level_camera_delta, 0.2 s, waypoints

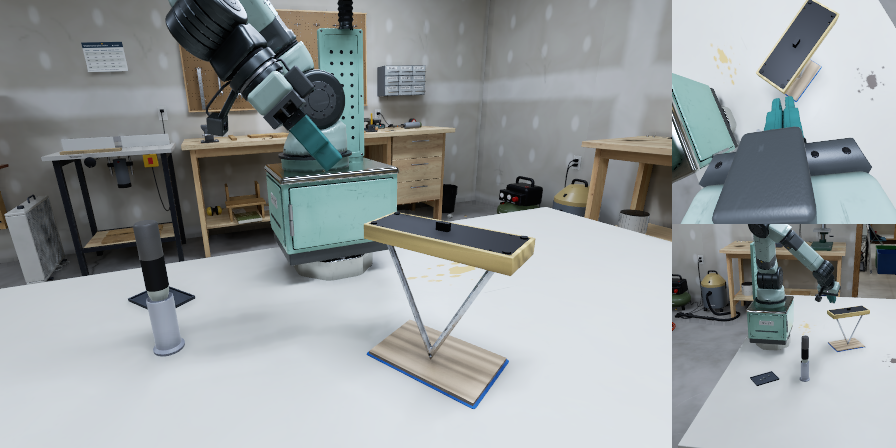R -12 67 518, 63 78 3, 4 0 -100, 6. Camera 370, -1 30 95, 100 4 0

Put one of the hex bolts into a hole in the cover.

R550512510500491494494
